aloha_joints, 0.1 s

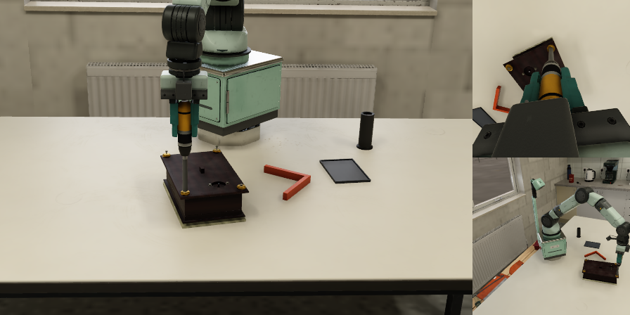R joints 47 46 -12 80 10 55 -16, 336 -498 228, 1 -1 -100, -71 -70 0, 30. Camera 1315 -1418 710, -62 69 -38, 74 68 2
[0.824, 0.807, -0.204, 1.391, 0.176, 0.953, -0.276, 0.32]

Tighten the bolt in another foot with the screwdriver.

[0.828, 0.818, -0.202, 1.386, 0.180, 0.957, -0.276, 0.00]
